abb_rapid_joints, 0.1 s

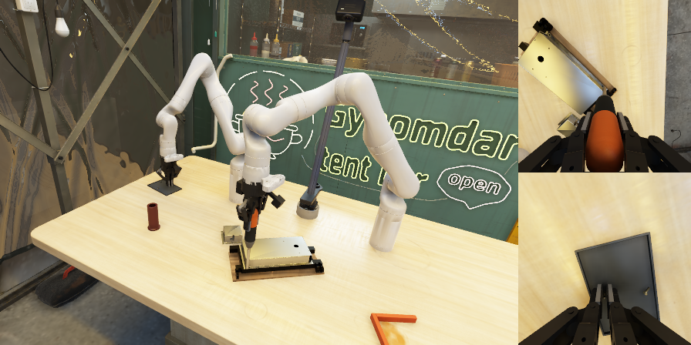R joints 65 -48 128 125 63 40 84, 144 -677 788, 0 0 -100, 91 -41 0, 6. L joints 52 41 20 65 -13 76 -115, 488 -57 980, 0 -1 -100, 99 -14 0, 35. Camera 1173 251 1484, -83 -36 -42, -43 90 8
T_ROB_R: MoveAbsJ [65.0,-47.8,128.3,124.7,63.3,40.4,83.9], vmax, fine, tool0;
T_ROB_R: g_MoveTo 5.9;
T_ROB_L: MoveAbsJ [51.7,40.6,19.8,65.1,-13.2,76.0,-115.0], vmax, fine, tool0;
T_ROB_L: g_MoveTo 34.7;

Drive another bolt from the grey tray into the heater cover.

T_ROB_R: g_MoveTo 0.0;
T_ROB_L: MoveAbsJ [51.5,40.2,19.9,63.5,-13.0,78.4,-115.2], vmax, fine, tool0;
T_ROB_L: g_MoveTo 25.3;
